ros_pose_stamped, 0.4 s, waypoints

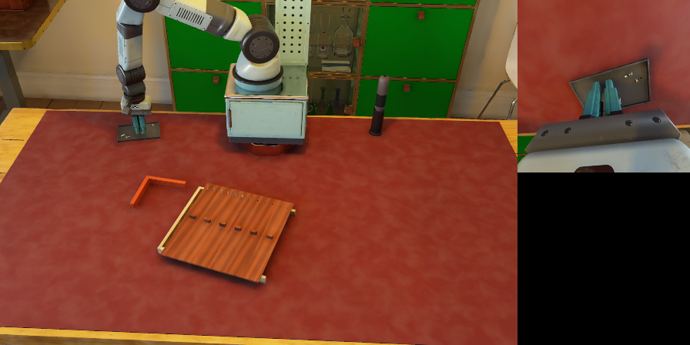R 0 -442 32, 0 0 -100, 10 -99 0, 10. Camera 1525 58 1129, -77 -4 -64, -5 100 -1
pose: {position: {x: -0.0001, y: -0.4418, z: 0.0324}, orientation: {x: 0.999, y: 0.051, z: -0.002, w: 0.000}}
gripper: {position: 0.0101}

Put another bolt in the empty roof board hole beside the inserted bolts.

pose: {position: {x: -0.0003, y: -0.4430, z: 0.0150}, orientation: {x: 0.998, y: 0.056, z: 0.003, w: 0.000}}
